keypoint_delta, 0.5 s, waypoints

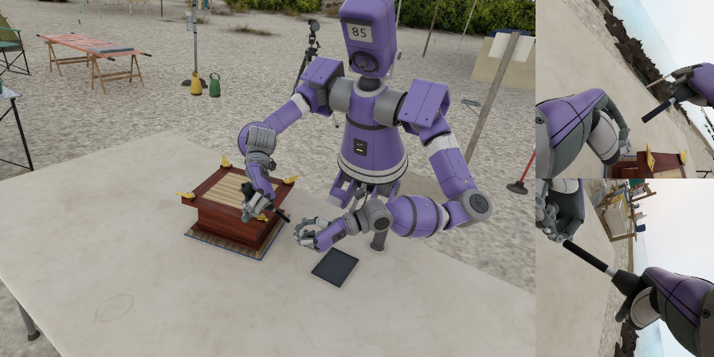R -18 510 696, -48 74 -46, 56 -15 -82, 0, tips 12 51 117, 20 32 117, 7 41 72, -10 38 69. L 117 585 771, -84 20 50, 40 -39 83, 0, tips 17 -39 106, 19 -52 108, 6 -43 68, -10 -41 61. Base. Camera 763, 4 49 87, 100 -7 0

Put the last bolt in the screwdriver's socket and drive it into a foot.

R500499500501500501501500501t517518490i502492495m500500497r500501496 L492493499499500500499500499t500498500i500503498m500500501r500500501 B500500500
